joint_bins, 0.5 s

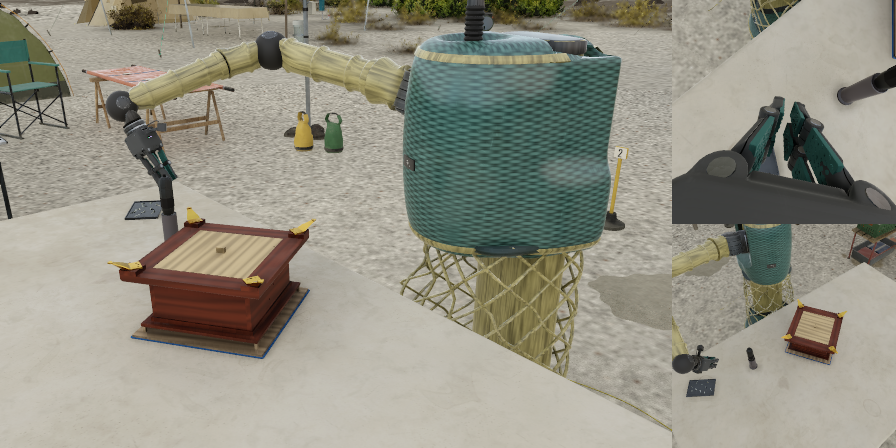R joints 109 53 54 75 -48 -93 -128, 759 -444 130, -41 33 -85, 63 78 0, 11. Torso joints 570. Base. Camera 788 1321 661, -27 -89 -37, -96 30 -1

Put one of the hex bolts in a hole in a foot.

96 118 130 67 144 117 103 26 129 128 128 128
